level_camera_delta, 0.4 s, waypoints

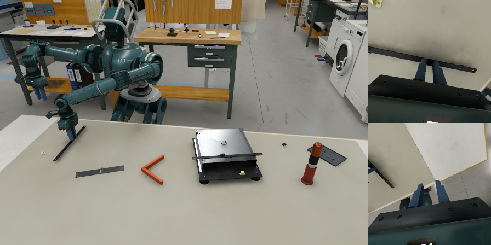R -794 646 1308, 0 100 0, -91 0 41, 30. L -598 791 1139, 0 100 0, 17 0 99, 17. Base. Camera 822, -1 53 85, 100 2 0

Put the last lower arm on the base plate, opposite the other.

R500500500 L522430551501500500483 B500500500
